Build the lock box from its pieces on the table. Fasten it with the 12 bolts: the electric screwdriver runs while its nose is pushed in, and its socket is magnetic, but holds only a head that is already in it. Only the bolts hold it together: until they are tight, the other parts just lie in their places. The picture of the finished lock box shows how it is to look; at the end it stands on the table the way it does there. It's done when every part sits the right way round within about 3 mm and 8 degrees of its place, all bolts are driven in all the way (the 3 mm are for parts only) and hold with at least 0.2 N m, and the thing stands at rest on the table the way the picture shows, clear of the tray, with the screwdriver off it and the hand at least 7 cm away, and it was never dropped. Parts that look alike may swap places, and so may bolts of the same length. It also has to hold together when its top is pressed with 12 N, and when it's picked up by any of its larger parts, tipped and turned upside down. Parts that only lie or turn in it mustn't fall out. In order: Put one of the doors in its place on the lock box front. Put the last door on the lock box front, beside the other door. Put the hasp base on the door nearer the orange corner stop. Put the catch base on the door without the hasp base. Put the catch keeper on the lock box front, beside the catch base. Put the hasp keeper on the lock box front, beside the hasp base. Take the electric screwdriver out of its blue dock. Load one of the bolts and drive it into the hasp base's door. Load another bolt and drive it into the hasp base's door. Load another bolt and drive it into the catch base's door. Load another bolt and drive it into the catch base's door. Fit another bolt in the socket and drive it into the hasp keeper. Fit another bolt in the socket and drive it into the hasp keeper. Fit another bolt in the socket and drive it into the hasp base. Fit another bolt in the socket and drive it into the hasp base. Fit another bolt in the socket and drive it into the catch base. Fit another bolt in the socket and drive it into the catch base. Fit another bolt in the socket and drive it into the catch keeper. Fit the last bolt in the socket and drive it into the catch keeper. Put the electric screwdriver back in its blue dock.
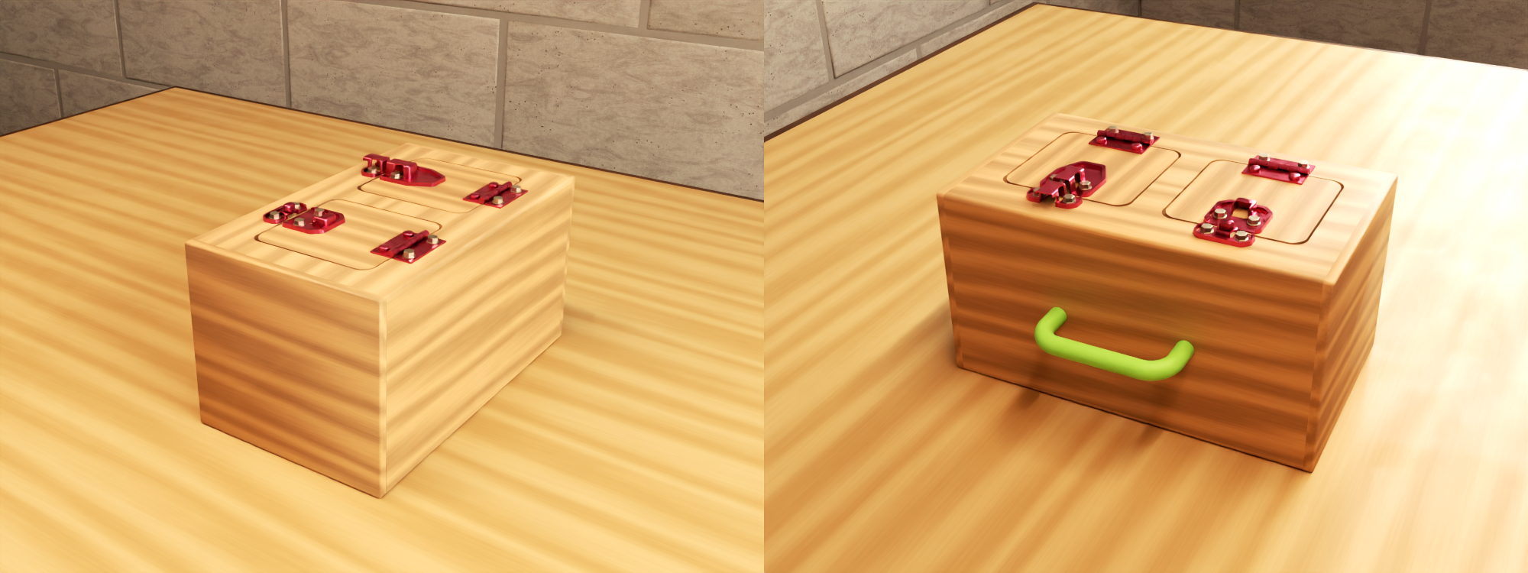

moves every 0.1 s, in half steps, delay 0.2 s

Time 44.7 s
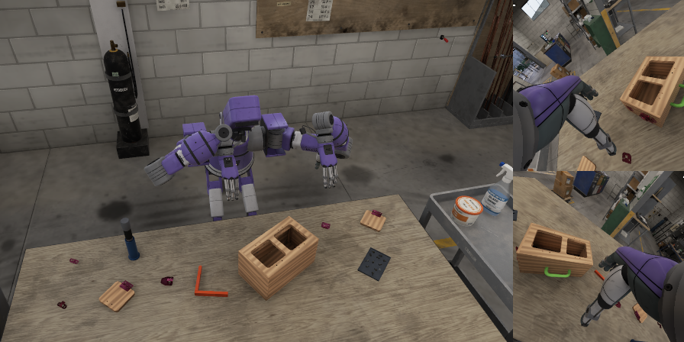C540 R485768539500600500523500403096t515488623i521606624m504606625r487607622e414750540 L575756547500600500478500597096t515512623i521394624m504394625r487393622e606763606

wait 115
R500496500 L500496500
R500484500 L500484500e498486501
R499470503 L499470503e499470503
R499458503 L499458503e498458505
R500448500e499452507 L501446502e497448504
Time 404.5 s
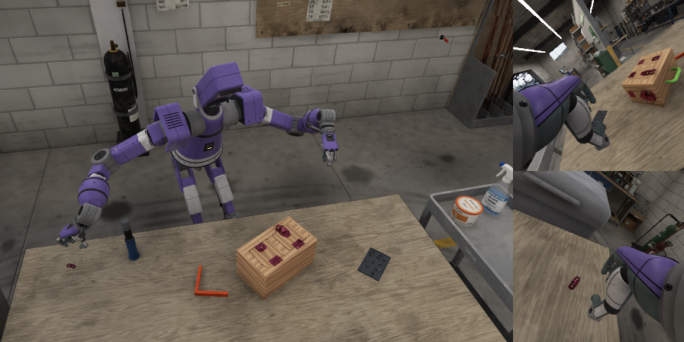C540 R323832507500600496401501511030t516516607i516578608m506544574r490540566e345775582 L588774586504594466492534594030t516484607i516422608m506456574r490460566e562783676

R500512500
hold
hold
hold
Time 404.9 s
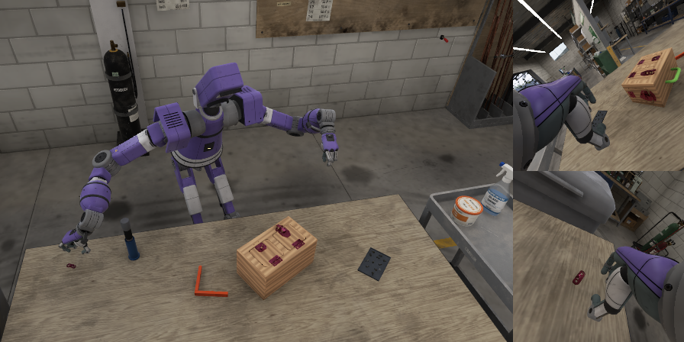C540 R323837507500600495401501510030t516516607i516578608m506544574r490540566e346776582 L588774586504594466492534594030t516484607i516422608m506456574r490460566e562783676

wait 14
R499502498
R497506493
R491512486
R487518477500502500500
R484522470
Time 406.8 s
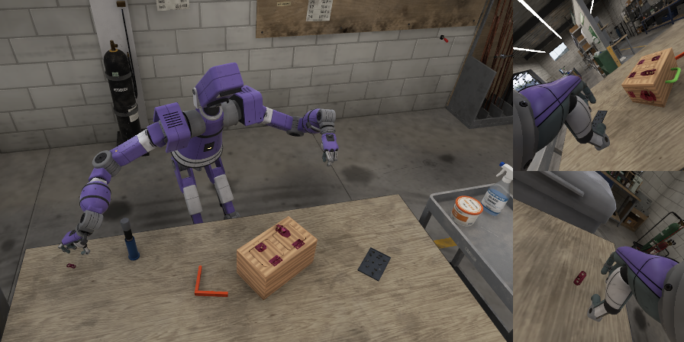C540 R322839506501600495401501511030t516516607i516578608m506544574r490540566e346776580 L588774586504594466492534594030t516484607i516422608m506456574r490460566e562784676

R481522469
R484524474498500501500
R487522482
R492522488
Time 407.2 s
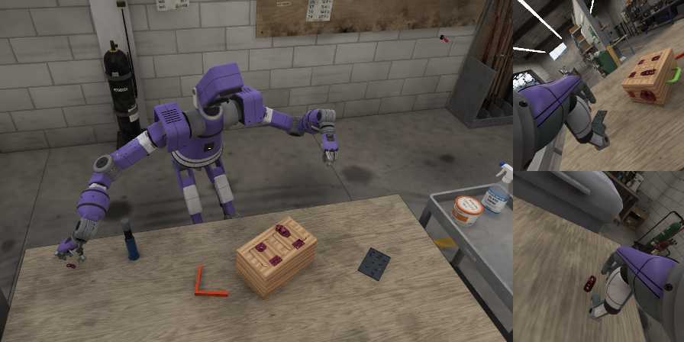C540 R318844500501600495401501511030t516516607i516578608m506544574r490540566e350777573 L588774586504594466492534594030t516484607i516422608m506456574r490460566e562783676

R497518495
R499516498
R500510500
R500506500
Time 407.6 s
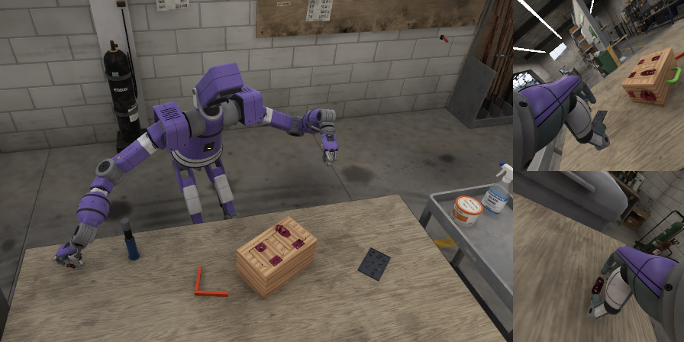C540 R317848498500600495401501511030t516516607i516578608m506544574r490540566e352779571 L588774586504594466492534594030t516484607i516422608m506456574r490460566e562783676

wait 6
R500502500
hold
R500502500
hold
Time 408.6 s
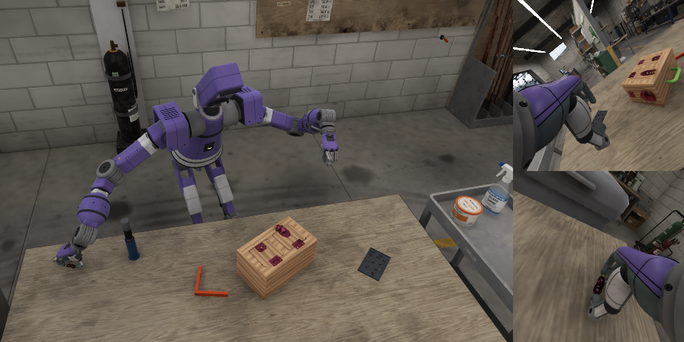C540 R317849498500600495401501511030t516516607i516578608m506544574r490540566e353780571 L588774586504594466492534594030t516484607i516422608m506456574r490460566e562784676

R500504500
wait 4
Ri500501500
Re505514502
hold
Rt501499500
hold
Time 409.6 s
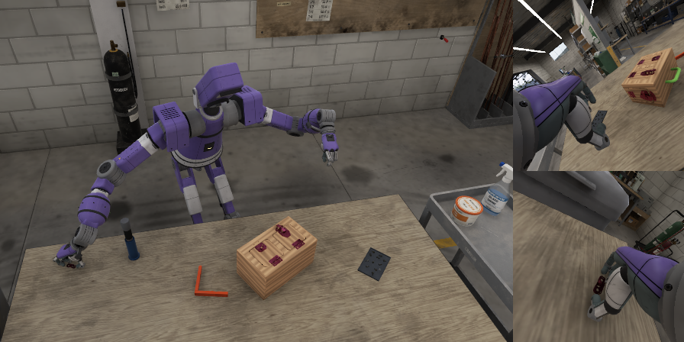C540 R317849498500600495401501511030t516516607i516579607m506544574r490540566e353781571 L588774586504594466492534594030t516484607i516422608m506456574r490460566e562784676

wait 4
Rt501504499i501495500
Rt501505499
R500502500i500495500
Rt500504500i500495500
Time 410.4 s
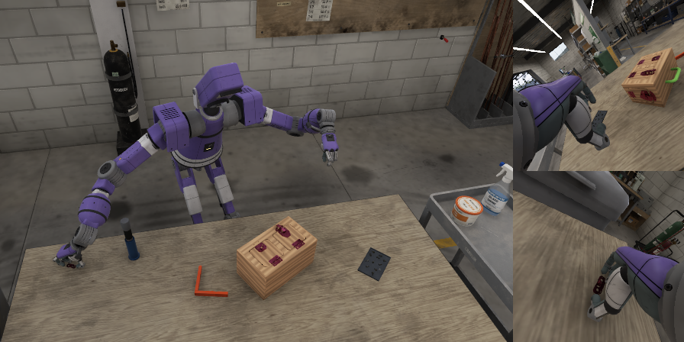C540 R317849498500600495401501511028t516517607i516577607m506544574r490540566e353781571 L588774586504594466492534594030t516484607i516422608m506456574r490460566e562784676

Ri500495500
Rt500502500
Rt500498500i500499500
R500502500t500501499i501498499m500500497r500500498
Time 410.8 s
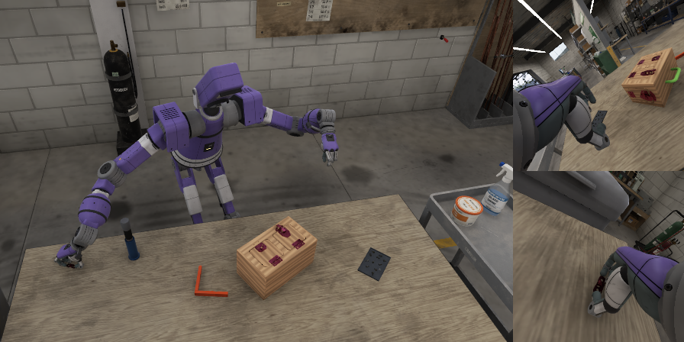C540 R317849498500600495401501511022t517520606i517572607m506544574r490540566e353781571 L588774586504594466492534594030t516484607i516422608m506456574r490460566e562784676

Ri500498499r500500497
Rt500503500i500497500m500500497
Rm500500497r500500497
Rm500500497r500500497
Rt500502499m500500497
Rm500500497r500501498e512522503
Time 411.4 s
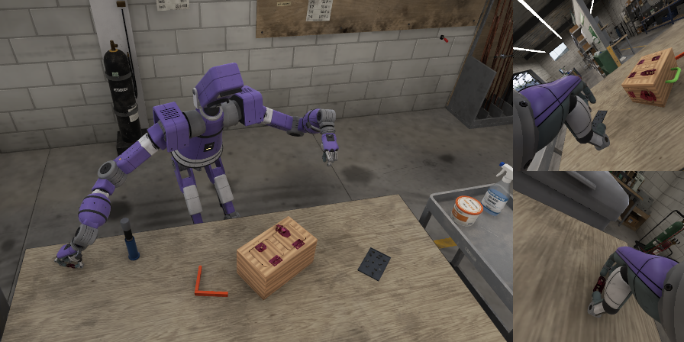C540 R317849498500600495401501511022t516521607i517572608m506544570r490540562e353781571 L588774586504594466492534594030t516484607i516422608m506456574r490460566e562784676

hold
Rr500501499
Rr500501499
hold
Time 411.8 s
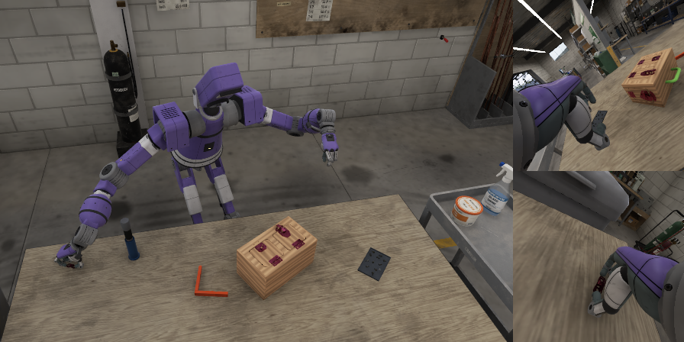C540 R317849498500600495401501511022t517521607i517572608m506544567r490541560e355784571 L588774586504594466492534594030t516484607i516422608m506456574r490460566e562784676

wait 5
R501500502
R501496502
R500488500i501496499
R501474497500498500500
R507458497500494500500
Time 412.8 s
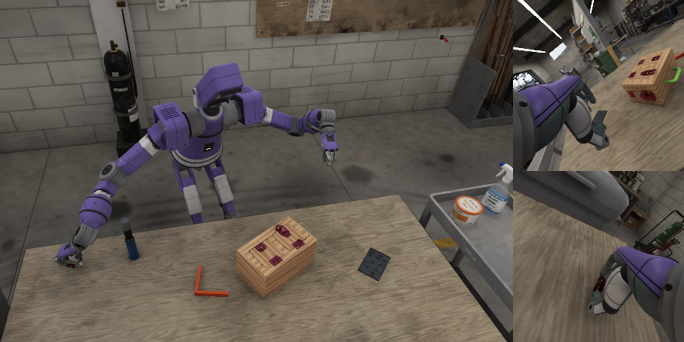C540 R317848498500600495401501511022t517521607i517572608m506544567r490542559e354784572 L588774586504594466492534594030t516484607i516422608m506456574r490460566e562784676

R514444496500490500500
R525438493500484500500
R540438486500480500500
R557444480502478499500
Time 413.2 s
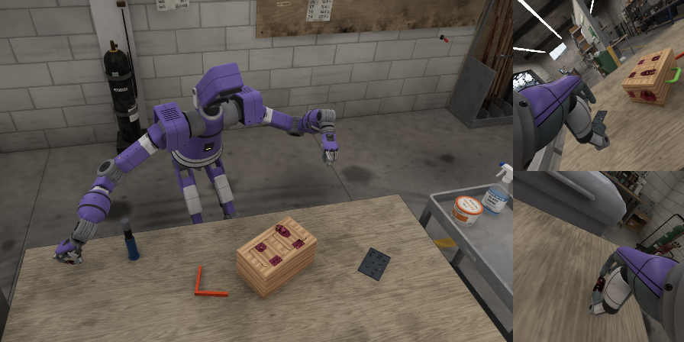C540 R319839498500600494400501506022t517521607i517572608m506544567r490542559e351780575 L588774586504594466492534594030t516484607i516422608m506456574r490460566e562784676

R572456475502478499500
R584466472500476500500
R588474470500476500500e503486479
R591476469502478499500
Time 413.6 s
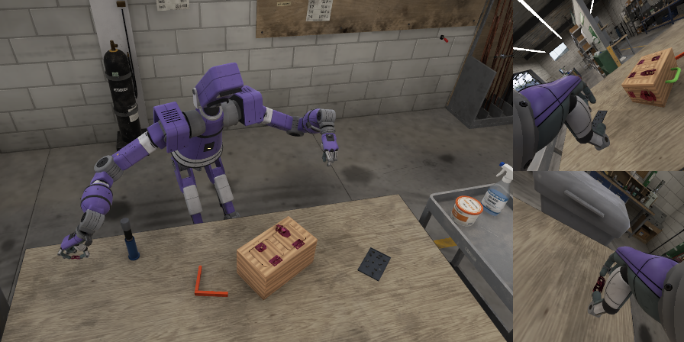C540 R333827493501600495401500489022t517521607i517572608m506544567r490542559e350777574 L588774586504594466492534594030t516484607i516422608m506456574r490460566e562783676

R594478470501476497500
R591478469499476498500
R591478469499476498500i500496498
R593476468499476498500
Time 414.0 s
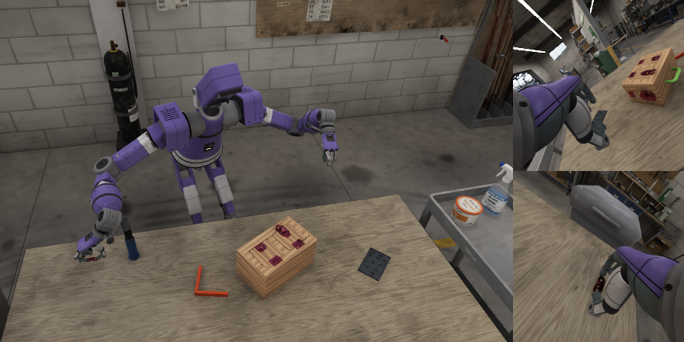C540 R353822487502600495404500471022t517521607i517572608m506544567r490542559e352775567 L588774586504594466492534594030t516484607i516422608m506456574r490460566e562784676

R591478469501476497500
R591478469500476500500
R592478470500476500500
R594478470499476498500
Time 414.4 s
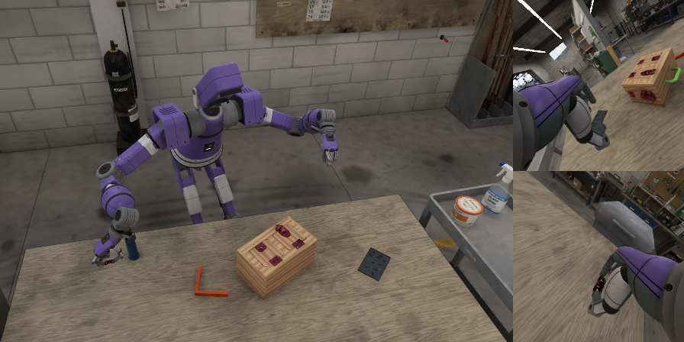C540 R373817480503600496411501455022t517521607i517572608m506544567r490542559e359777559 L588774586504594466492534594030t516484607i516422608m506456574r490460566e562784676

R591478469499478498500
R591478469499476498500
R591478469500476500500
R595478467500476500500
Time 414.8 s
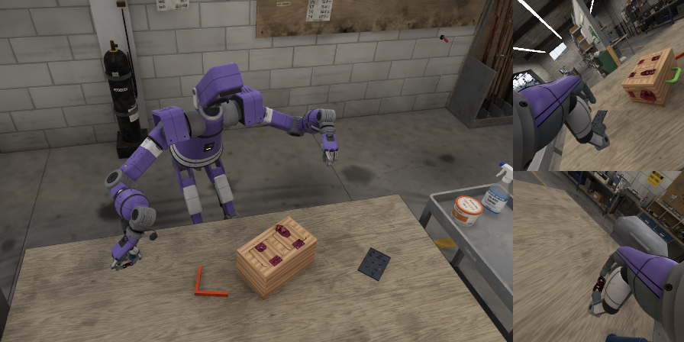C540 R393812473504600496420501440022t517521607i517572608m506544567r490542559e371780551 L588774586504594466492534594030t516484607i516422608m506456574r490460566e562784676

R593478468499478498500
R593478468499476498500
R589478469500476500500
R588478472500476500500
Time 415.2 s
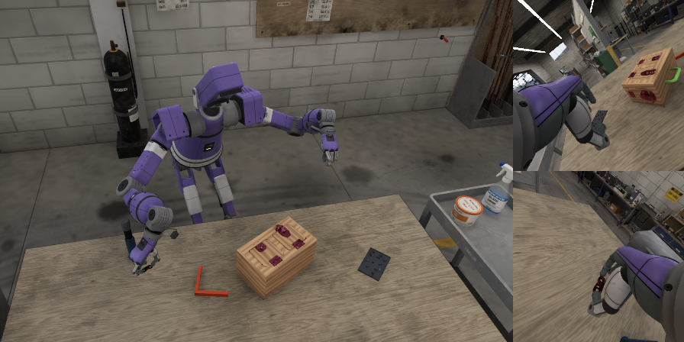C540 R414807466505600497432501427022t517521607i517572608m506544567r490542559e385781542 L588774586504594466492534594030t516484607i516422608m506456574r490460566e562784676

R590478471497476499500
R580482474497480499500e553480477
R567486478499484498500
R553490482499486498500
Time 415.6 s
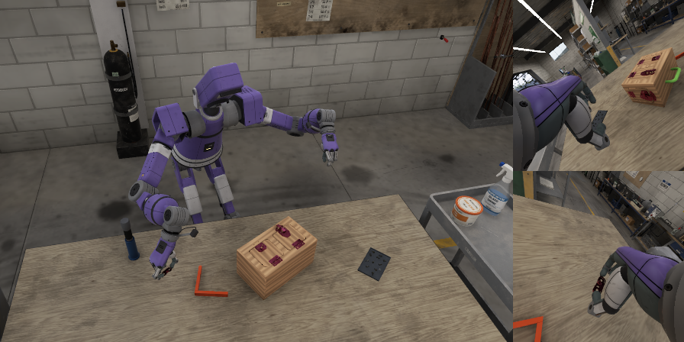C540 R433803460505600498446501416022t517521607i517572608m506544567r490542559e399778537 L588774586504594466492534594030t516484607i516422608m506456574r490460566e562784676

R536496488500490500500
R519496493
hold
hold
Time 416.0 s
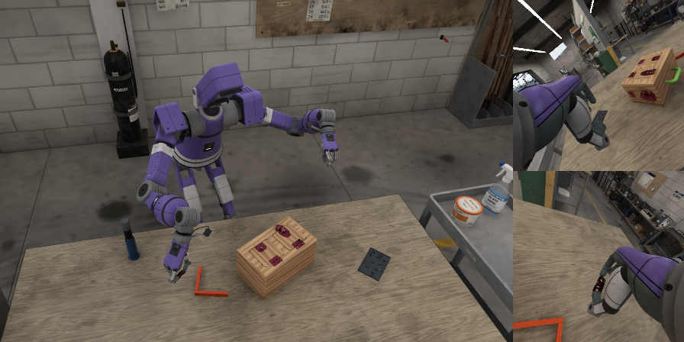C540 R443801456505600499454501411022t517521607i517572608m506544567r490542559e406775535 L588774586504594466492534594030t516484607i516422608m506456574r490460566e562784676

hold
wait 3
B500501500
B500504499
B500507498
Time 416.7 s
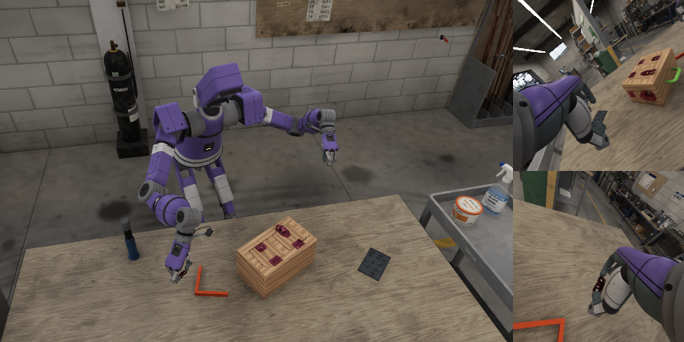C540 R444801456505600498454501411022t517521607i517572608m506544567r490542559e406775535 L588774586504594466492534594030t516484607i516422608m506456574r490460566e562784676

R503500501 B500510497
B500513496
B500515495
B500518494
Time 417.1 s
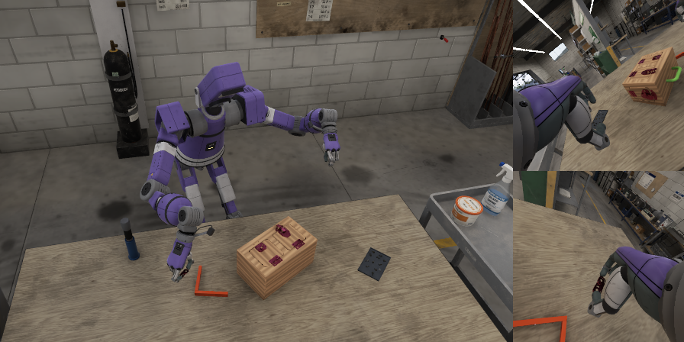C540 R445801458505600498453501412022t517521607i517572608m506544567r490542559e408775537 L591774587503594466493534594030t516484607i516422608m506456574r490460566e566784677

Rt499502499 B501521493
B501523493
B500525492
B500527491
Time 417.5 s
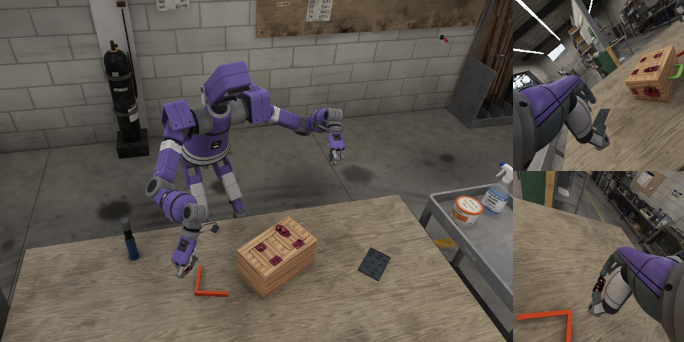C540 R450801463505600498451501413022t516521607i517572608m506544567r490542559e414775542 L597774588503594466495534594030t516484607i516422608m506456574r490460566e574784679

B501529491
B501531491
B501533490
B501535489
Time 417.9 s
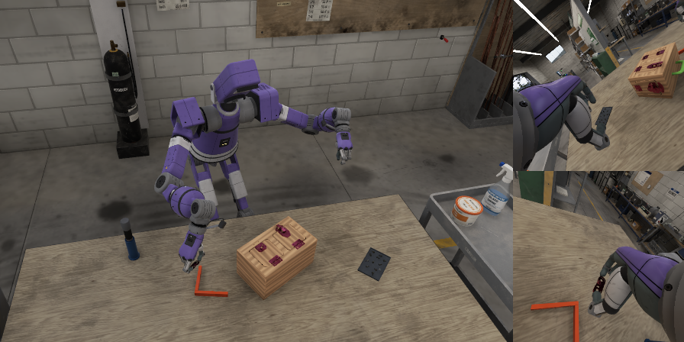C540 R456801468505600498449501414022t516521607i517572608m506544567r490542559e422775549 L607774590502594466497534594030t516484607i516422608m506456574r490460566e586783682

B500535488
B500537488
B501538488
B501539488
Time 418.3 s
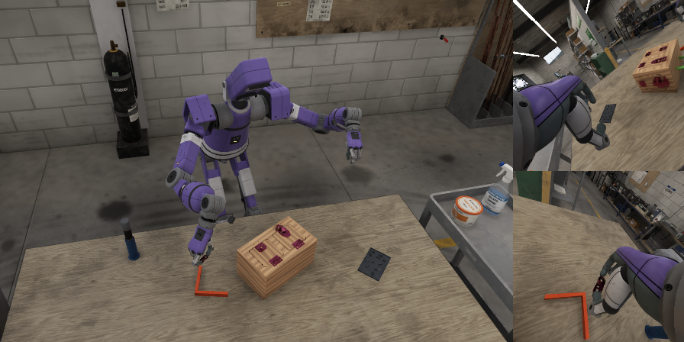C540 R463801476505600498446501416022t516521607i517572608m506544567r490542559e432775557 L618774592501594466500534594030t516484607i516422608m506456574r490460566e601784684

B501539488
B501540488
B501540487
B501539487
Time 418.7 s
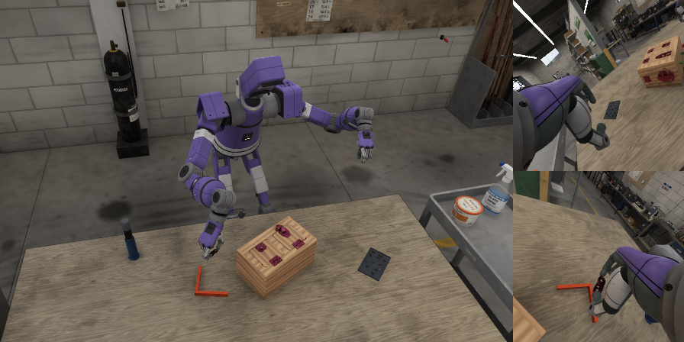C540 R472801483505600498443501418022t516521607i517572608m506544567r490542559e444775566 L631774593499594466504534594030t516484607i516422608m506456574r490460566e617783686

B501540487
B501539488
B501539488
B500537489
